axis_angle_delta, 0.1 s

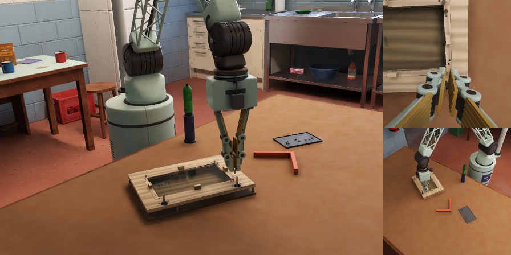R 135 -719 89, 0 -4 -100, 99 -11 0, 6. Base. Camera -254 -1656 574, 26 90 -35, 95 -30 -5

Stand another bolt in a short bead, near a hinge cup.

position: 0.0 0.3 -0.1; gripper: 0.0
base: 0.0 0.0 0.0
